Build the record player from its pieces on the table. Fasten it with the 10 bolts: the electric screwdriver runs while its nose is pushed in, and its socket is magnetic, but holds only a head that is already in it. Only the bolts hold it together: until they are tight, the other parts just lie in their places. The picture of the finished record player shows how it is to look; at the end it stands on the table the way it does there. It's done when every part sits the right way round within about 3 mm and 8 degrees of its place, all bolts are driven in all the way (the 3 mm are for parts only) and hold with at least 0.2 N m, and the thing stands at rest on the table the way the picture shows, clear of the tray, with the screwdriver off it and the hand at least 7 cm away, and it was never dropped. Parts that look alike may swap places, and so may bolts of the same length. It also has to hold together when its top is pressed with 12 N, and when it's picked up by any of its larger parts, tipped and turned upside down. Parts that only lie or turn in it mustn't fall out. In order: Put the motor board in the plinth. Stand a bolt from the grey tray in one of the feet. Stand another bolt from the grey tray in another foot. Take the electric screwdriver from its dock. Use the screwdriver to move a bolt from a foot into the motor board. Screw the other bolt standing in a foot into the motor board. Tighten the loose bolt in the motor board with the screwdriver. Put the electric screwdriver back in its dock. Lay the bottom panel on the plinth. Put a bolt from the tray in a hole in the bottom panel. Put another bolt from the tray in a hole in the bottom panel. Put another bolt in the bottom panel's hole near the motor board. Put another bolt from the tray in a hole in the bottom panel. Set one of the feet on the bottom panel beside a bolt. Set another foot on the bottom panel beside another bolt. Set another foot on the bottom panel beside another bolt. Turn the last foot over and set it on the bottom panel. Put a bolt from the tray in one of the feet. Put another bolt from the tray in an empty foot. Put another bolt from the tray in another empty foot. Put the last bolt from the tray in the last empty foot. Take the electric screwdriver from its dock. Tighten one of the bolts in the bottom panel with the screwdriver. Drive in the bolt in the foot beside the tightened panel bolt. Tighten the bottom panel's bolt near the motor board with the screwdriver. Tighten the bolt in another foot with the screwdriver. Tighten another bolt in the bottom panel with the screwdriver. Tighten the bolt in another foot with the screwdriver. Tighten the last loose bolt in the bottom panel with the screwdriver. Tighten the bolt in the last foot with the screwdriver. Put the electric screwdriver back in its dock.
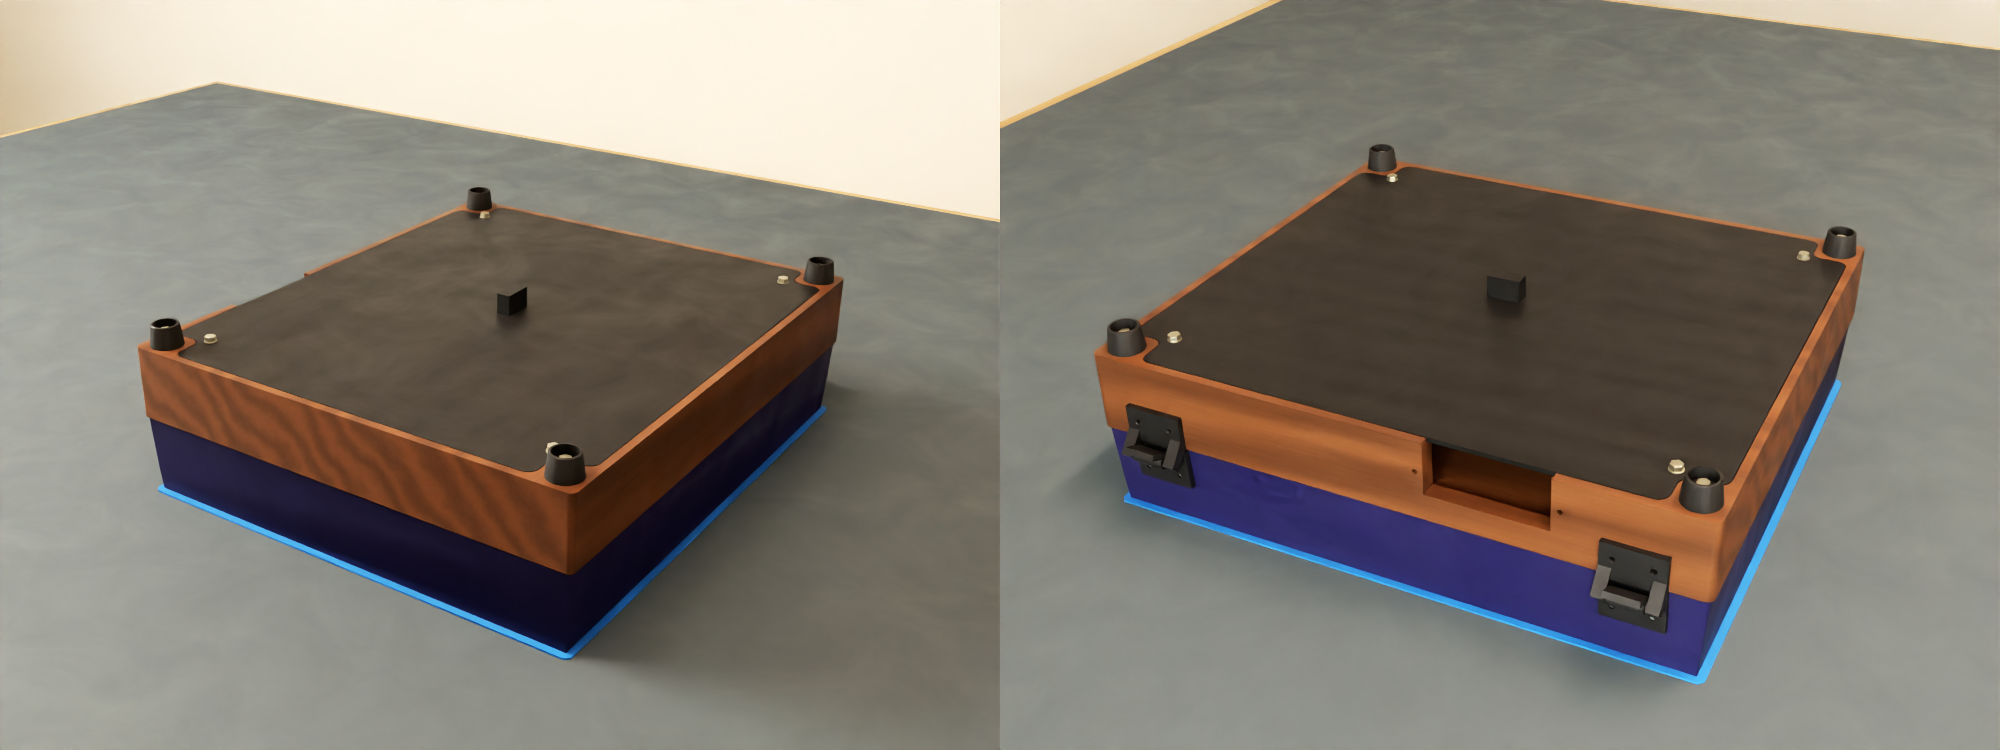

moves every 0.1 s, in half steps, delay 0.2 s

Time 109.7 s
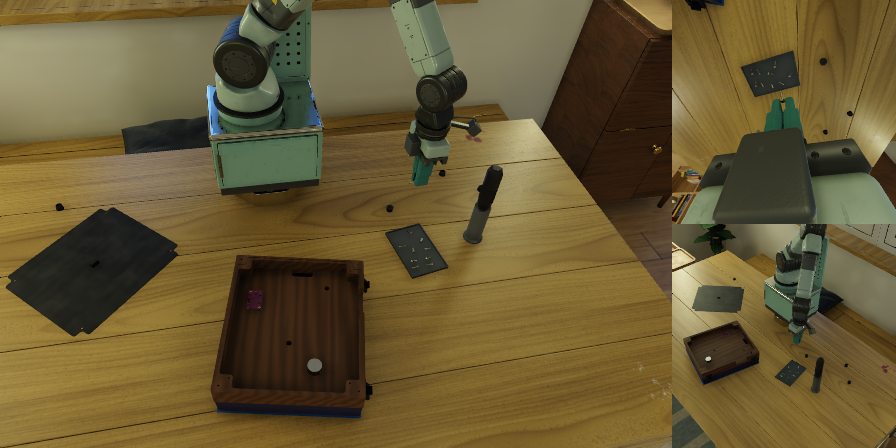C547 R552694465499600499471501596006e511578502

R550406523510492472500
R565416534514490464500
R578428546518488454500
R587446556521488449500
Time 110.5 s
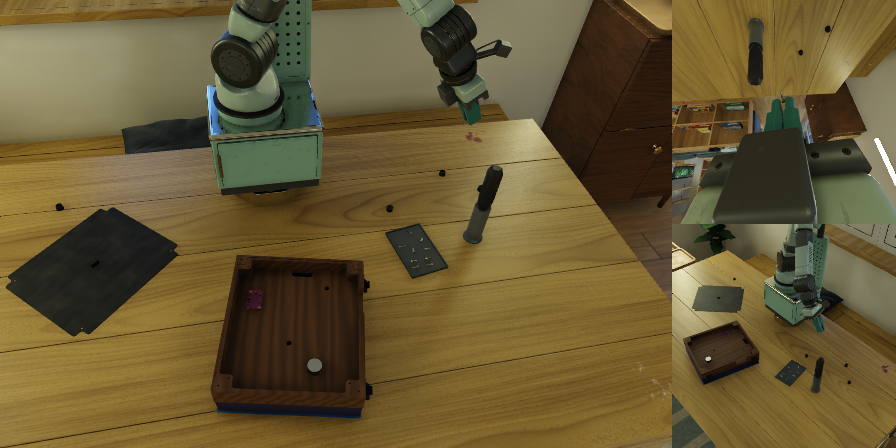C547 R578663481546586522458499591006e491566500

R576516577527488449500e552538454
R567528569525490456500
R552534558522492464500
R536532540516494473500
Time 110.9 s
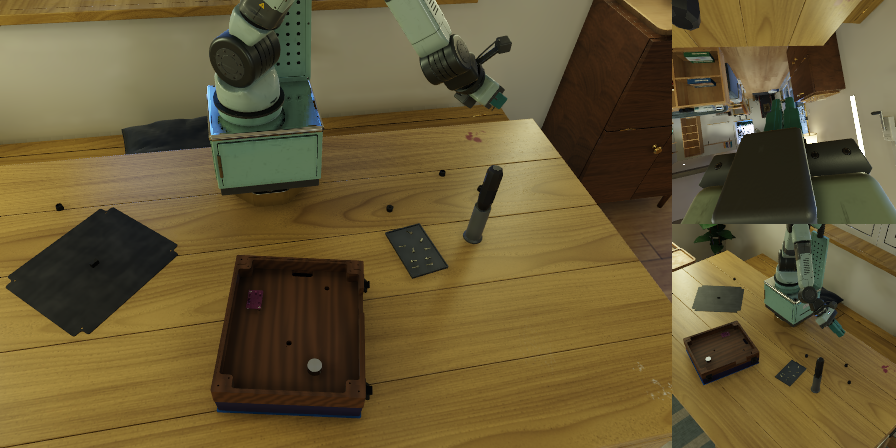C547 R595664497570558541450500586006e497571492

R522532528512496481500
R516534524509496486500
R514536522508496488500
R514534522506496489500
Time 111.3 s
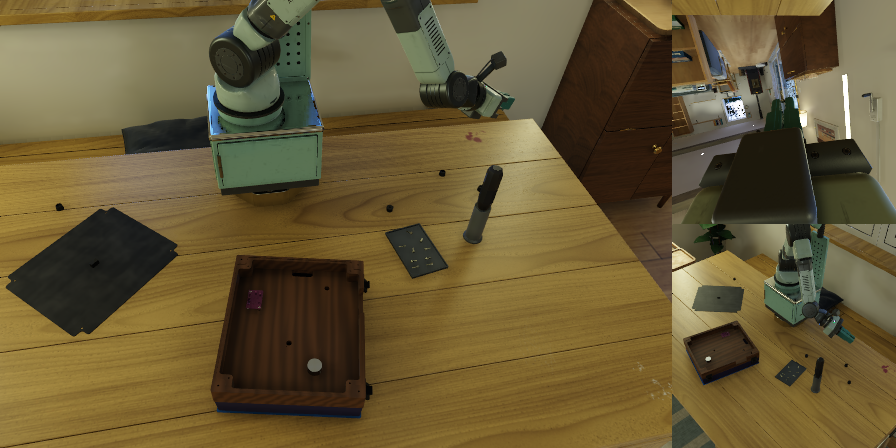C547 R602670505577540550446500584006e508580486

R513534521508498491500
R512536519506498492500
R510536515505498493500
R509538510505498493500
